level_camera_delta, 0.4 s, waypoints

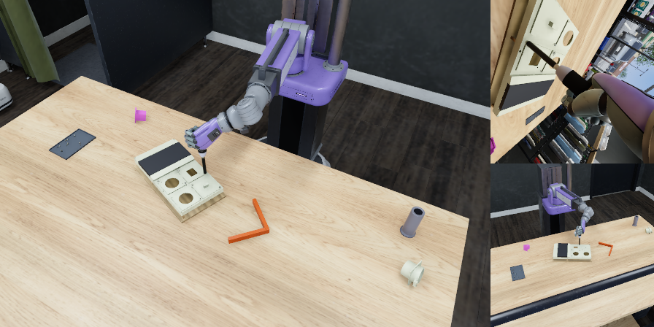R -182 836 951, -82 30 49, -39 34 -86, 0, tips 36 65 102, 19 31 74, 6 28 74, -8 26 70, -18 29 65. Base. Camera 1021, 1 71 71, 100 -1 0

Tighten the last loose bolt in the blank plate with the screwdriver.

R500502500501500501500t498504498i500500482m500500500r500500499l503501497
